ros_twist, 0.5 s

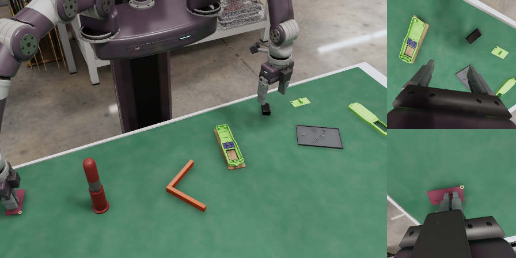R 382 -577 780, 0 1 -100, 97 -26 0, 9. L 423 248 918, 0 0 -100, -17 99 0, 80. Base. Camera 1167 -398 1682, -64 32 -69, 44 90 1

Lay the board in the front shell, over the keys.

right_twist: {linear: {x: -0.001, y: 0.000, z: 0.047}, angular: {x: 0.00, y: 0.00, z: 0.00}}
right_gripper: {position: 0.007}
left_twist: {linear: {x: 0.000, y: 0.000, z: 0.000}, angular: {x: 0.00, y: 0.00, z: 0.00}}
left_gripper: {position: 0.080}
cmd_vel: {linear: {x: 0.000, y: 0.000}, angular: {z: 0.000}}
